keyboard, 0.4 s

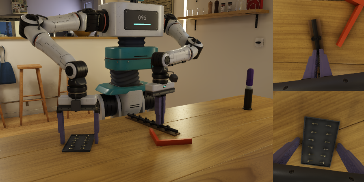R -209 365 875, 0 100 0, 100 0 3, 112. L 99 343 1027, 1 100 1, -75 1 -66, 7. Base. Camera 379, 0 20 98, 100 0 0

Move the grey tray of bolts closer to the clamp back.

R> d1 x26 L> x7
